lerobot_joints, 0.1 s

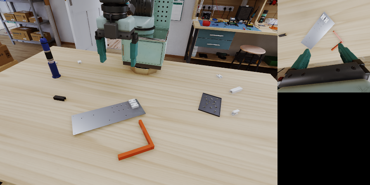R joints -3 30 2 99 -1 51 4, 491 3 1043, 1 0 -100, 0 100 0, 91. Camera 897 161 1247, -77 -16 -61, -23 97 3
{"j1.pos": -2.6, "j2.pos": 29.9, "j3.pos": 1.6, "j4.pos": 98.6, "j5.pos": -1.0, "j6.pos": 51.2, "j7.pos": 4.2, "grip.pos": 97}

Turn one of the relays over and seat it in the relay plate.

{"j1.pos": 1.3, "j2.pos": 27.4, "j3.pos": 1.9, "j4.pos": 105.5, "j5.pos": -1.2, "j6.pos": 44.8, "j7.pos": -1.6, "grip.pos": 89}
